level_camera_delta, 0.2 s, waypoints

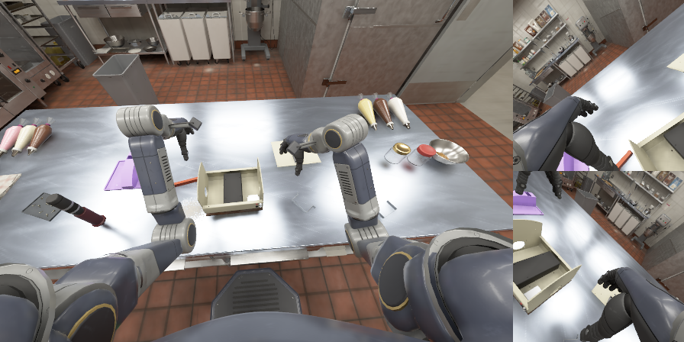R 115 452 376, -7 100 -3, -39 0 92, 86, tips 15 -3 125, 21 97 125, 4 97 125, -13 98 121, -28 98 106. L -243 431 438, 0 100 9, 7 9 -99, 96, tips 15 12 123, 21 -106 124, 4 -106 125, -13 -107 122, -28 -104 102. Base. Camera 672, 0 80 59, 100 0 0

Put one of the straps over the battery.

R549544503501536492501t500500500i500500500m500501500r500500500l500501500 L499501500t500500500 B500500500
